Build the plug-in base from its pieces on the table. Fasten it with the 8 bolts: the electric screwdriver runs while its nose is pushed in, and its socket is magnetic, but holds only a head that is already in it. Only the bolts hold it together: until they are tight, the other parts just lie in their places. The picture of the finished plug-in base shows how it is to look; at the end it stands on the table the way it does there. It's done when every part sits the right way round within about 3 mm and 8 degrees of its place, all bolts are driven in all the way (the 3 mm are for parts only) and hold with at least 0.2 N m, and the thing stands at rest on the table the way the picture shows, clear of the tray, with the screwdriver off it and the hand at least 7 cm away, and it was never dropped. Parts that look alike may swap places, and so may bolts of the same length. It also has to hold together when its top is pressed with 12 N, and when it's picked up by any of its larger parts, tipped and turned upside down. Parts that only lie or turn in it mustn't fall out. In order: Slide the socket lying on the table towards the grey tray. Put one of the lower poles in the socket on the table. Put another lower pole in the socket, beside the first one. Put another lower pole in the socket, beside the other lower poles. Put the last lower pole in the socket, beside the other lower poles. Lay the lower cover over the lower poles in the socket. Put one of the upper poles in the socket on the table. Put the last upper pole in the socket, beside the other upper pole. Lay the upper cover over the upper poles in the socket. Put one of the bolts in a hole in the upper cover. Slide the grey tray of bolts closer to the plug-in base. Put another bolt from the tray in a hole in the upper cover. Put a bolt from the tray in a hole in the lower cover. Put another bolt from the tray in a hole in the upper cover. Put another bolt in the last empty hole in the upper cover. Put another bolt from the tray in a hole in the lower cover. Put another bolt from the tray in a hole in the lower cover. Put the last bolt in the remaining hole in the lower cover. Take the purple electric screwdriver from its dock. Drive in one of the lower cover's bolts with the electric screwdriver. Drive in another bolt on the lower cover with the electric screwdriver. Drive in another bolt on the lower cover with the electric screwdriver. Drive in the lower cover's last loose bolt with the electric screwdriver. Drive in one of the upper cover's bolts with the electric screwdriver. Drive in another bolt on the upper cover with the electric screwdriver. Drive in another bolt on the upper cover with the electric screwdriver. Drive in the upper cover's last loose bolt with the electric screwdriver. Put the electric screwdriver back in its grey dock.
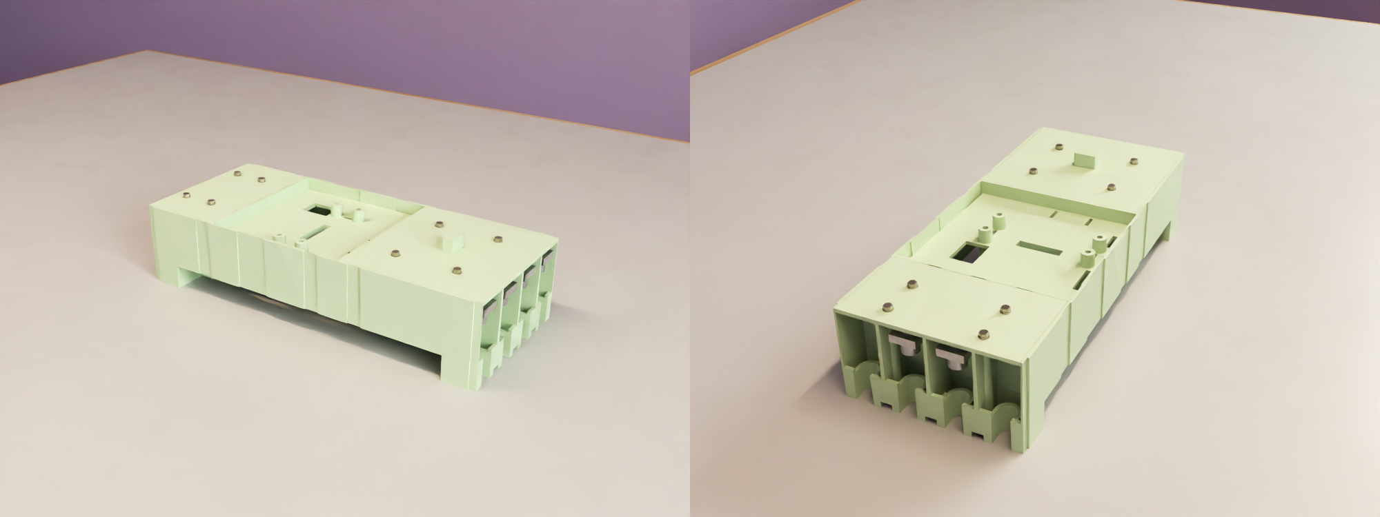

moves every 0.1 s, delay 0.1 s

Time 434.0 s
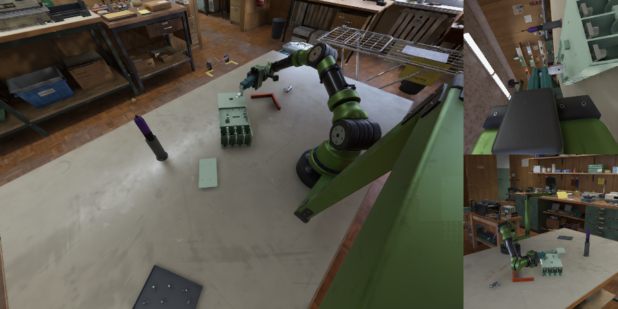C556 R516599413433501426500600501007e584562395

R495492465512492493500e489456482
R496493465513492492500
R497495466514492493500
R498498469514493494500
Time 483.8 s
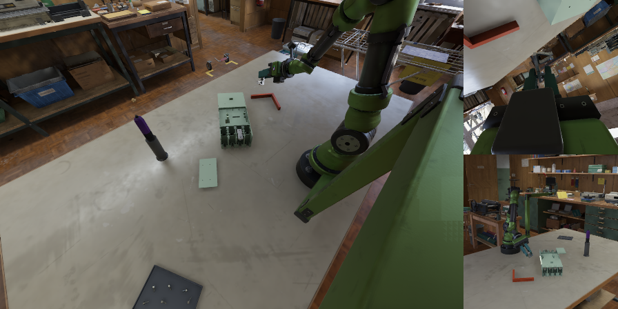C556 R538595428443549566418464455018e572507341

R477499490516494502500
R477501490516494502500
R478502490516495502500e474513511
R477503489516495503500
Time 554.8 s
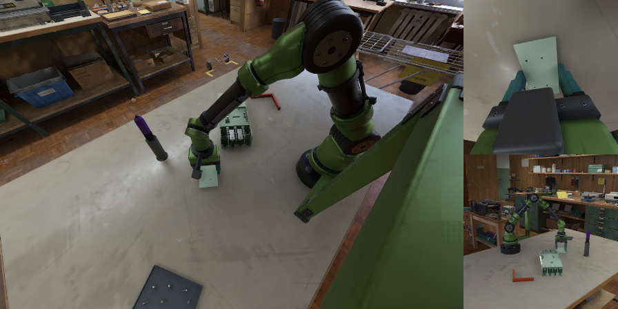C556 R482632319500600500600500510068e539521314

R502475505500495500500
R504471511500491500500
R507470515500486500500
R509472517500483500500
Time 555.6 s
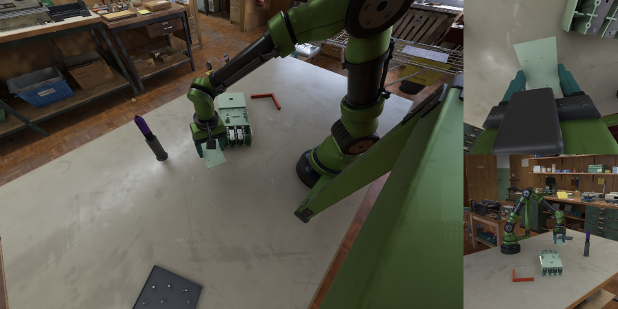C556 R487611329499600500590501543068e553512320

R511485515500481501500
R511487515501481500500
R511489515501482500500
R511491516500482501500
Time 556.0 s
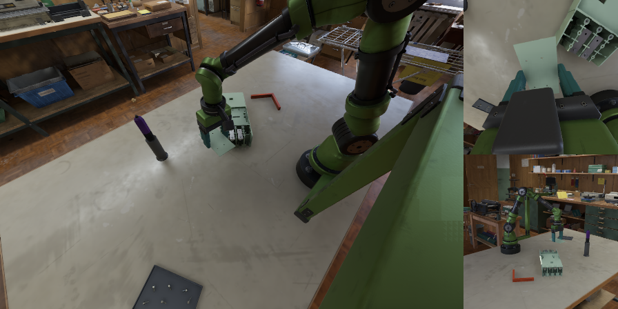C556 R491603336498600500574502567068e560508323

R511493517500482501500
R511495516501482500500
R511496516501482500500
R511498516501481501500
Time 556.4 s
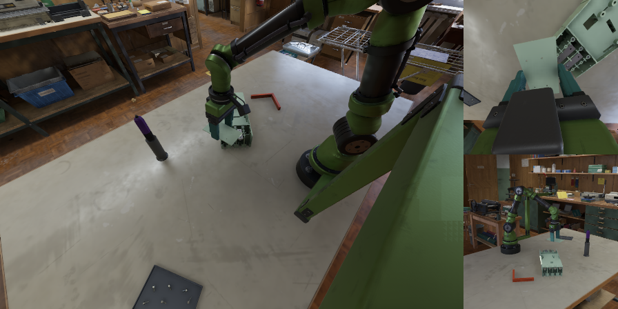C556 R496600343497600500553502585068e565507325

R512501516501481501500
R512504515501482500500
R512506515501482500500
R512508514501482501500
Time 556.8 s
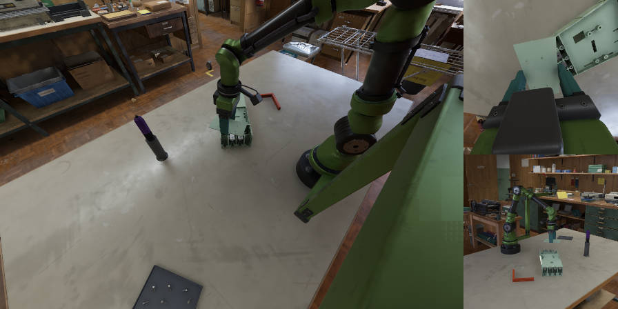C556 R501601350496600500527502596068e568506327

R511510513501482501500
R511512511501484500500
R510514510501486500500
R506516506501490500500
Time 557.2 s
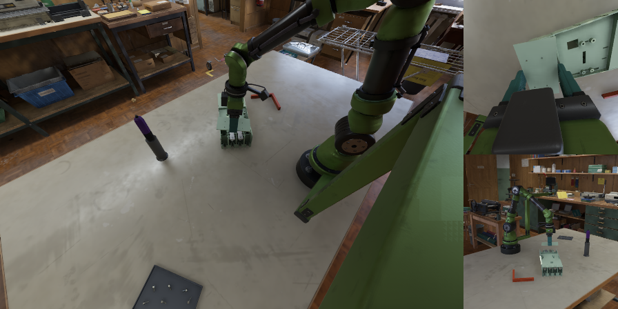C556 R507605356495600500501500600068e569506328

R503517503500495500500
R501514501
R501510501
R500505500500500500500
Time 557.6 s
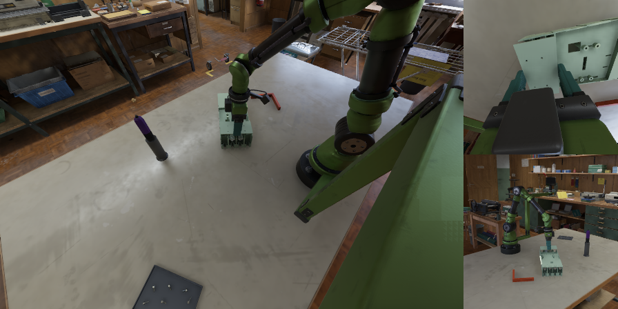C556 R508612358495600500491500600068e566507330

R500501500
hold
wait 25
R500501500
R499504500
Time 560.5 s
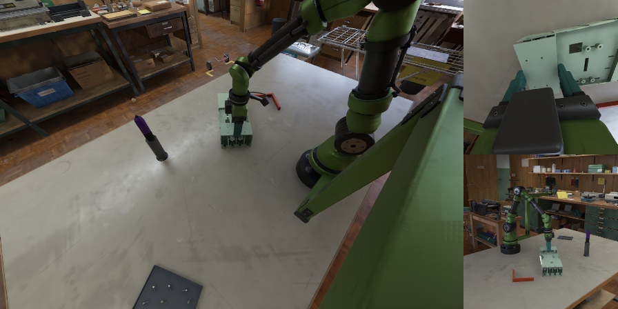C556 R508613358495600500491500600068e566507331

R499507500
R499507500
R499506500
R500504500
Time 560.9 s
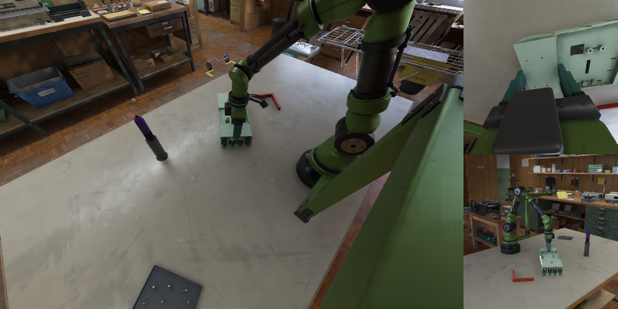C556 R508615358495600500491500600068e564508331

R500502500
R501502500
R502502500
R503502500
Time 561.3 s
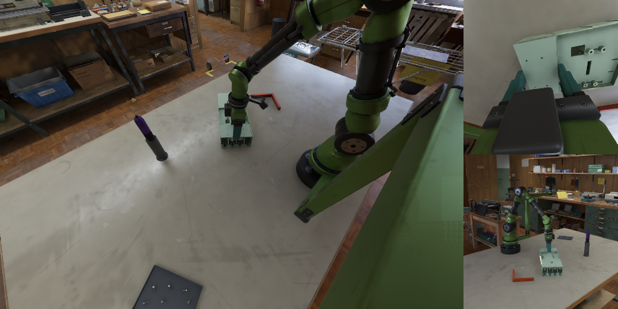C556 R508616358494600500491500600068e563508331

R503502500499500500514
R502501501500500500509
hold
hold
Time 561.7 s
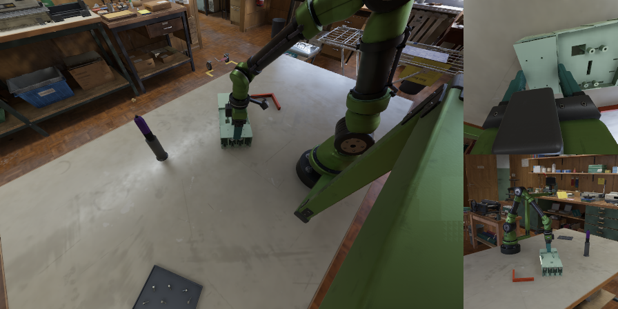C556 R508617358494600500491500600068e564508332

hold
hold
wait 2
R501500500
R500500500
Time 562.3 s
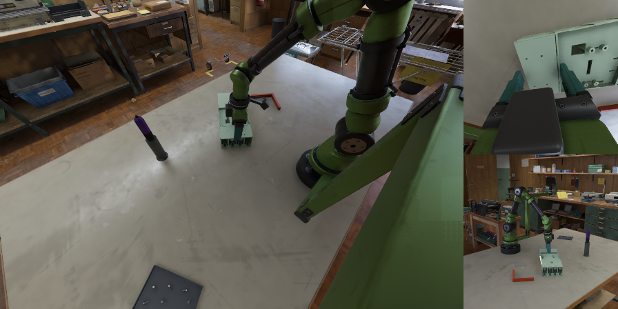C556 R509617358494600500491500600077e564508332

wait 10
R500500500500500500510
hold
hold
hold
hold
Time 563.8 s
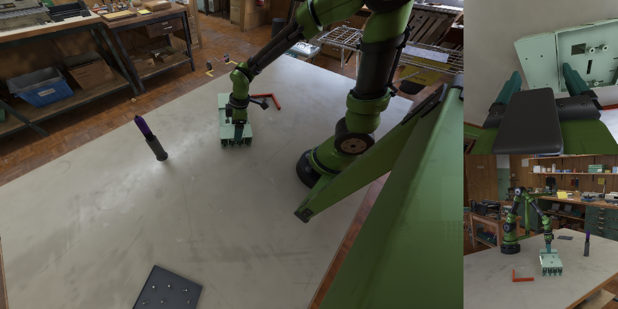C556 R509617358494600500491500600087e564508332

R500500501500500499500
R500501501
R500502501500500498500
R499502502500500497500
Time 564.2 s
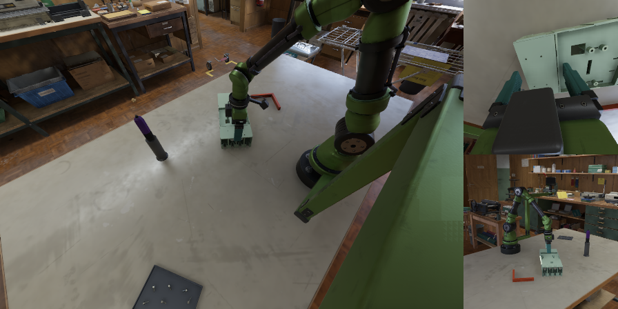C556 R509617358496600500491500600087e563508332

R499502502500500497500
R500502501500500497500
hold
hold
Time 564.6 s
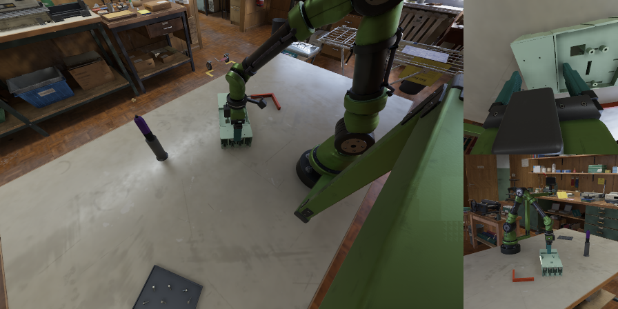C556 R509618359500600500491500600087e561509332

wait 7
R500500500500500500496
hold
hold
hold
R500500500500500500496
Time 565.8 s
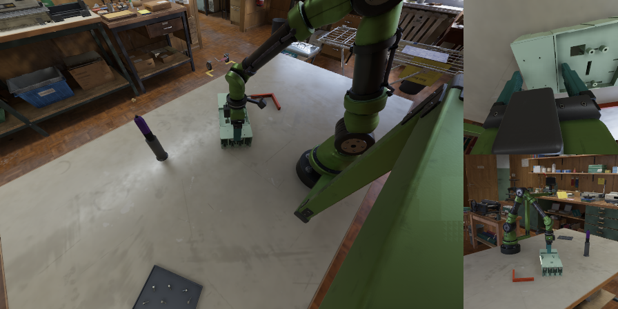C556 R509618359500600500491500600083e561509332

hold
R500500500500500500496
hold
R500500500500500500496
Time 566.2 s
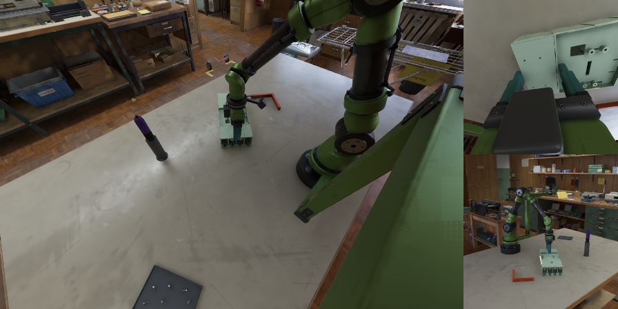C556 R509618359500600500491500600075e561509332

hold
R500500501501500500496
hold
hold
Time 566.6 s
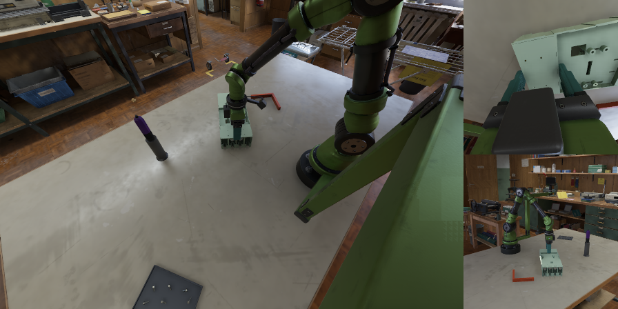C556 R509618359500600500491500600071e561509332

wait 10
R500500501500500500514
hold
R499500501
hold
hold
hold
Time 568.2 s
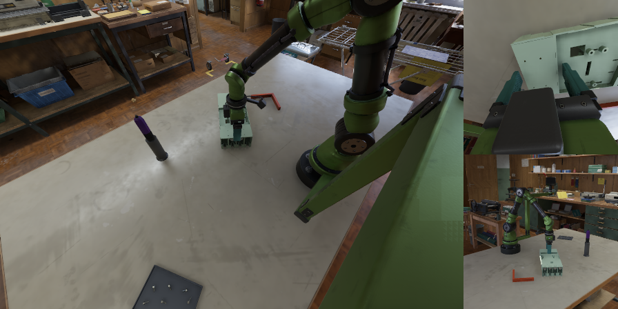C556 R508618359500600500491500600085e560509332

R500499500
R501495500
R501489500
R500482500
R500478500
